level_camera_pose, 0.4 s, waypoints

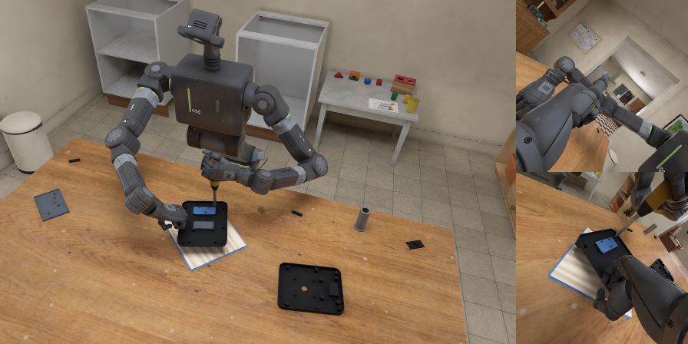R -223 1067 931, 0 100 0, 87 0 49, 3, tips 18 33 106, 18 60 108, 7 43 74, -10 40 66, -21 39 59. L -126 838 1074, -69 -11 72, 70 19 69, 0, tips 66 -95 80, 21 -39 74, 5 -36 72, -12 -38 74, -29 -45 74. Base. Camera 1126, 5 65 76, 100 -7 0
R444767483500600500587500549003t500500500i500500500m500500500r500500500l500500500 L469709519431489572570519569000t500500500i500500500m500500500r500500500l500500500 B500500500

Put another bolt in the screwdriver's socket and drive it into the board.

R444768483500600499587500549004i500501501 L469710519432490572570520569000t499499500i500500496m500499494r500499496l500499499
